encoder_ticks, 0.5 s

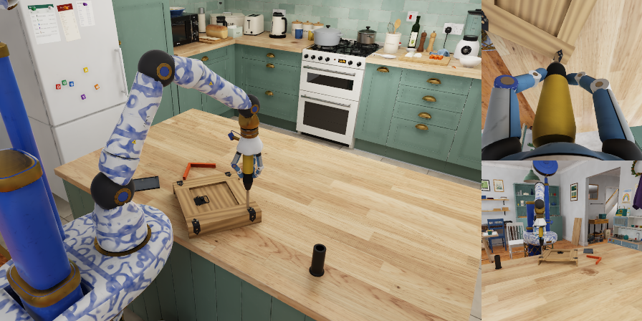R joints 9 25 -11 101 6 52 17, 506 -144 214, 4 -2 -100, 78 -63 5, 27, tips 0 -34 146, 13 8 145, -13 8 146. Torso joints 533. Base. Camera -387 -744 868, 71 51 -49, 58 -81 0
2151,2332,1922,3198,2112,2637,2236,27,0,-34,146,13,8,145,-13,8,146,533,0,0,2048

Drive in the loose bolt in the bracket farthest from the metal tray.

2151,2336,1923,3196,2112,2637,2236,13,0,0,130,-14,-16,119,16,-18,119,534,0,0,2048
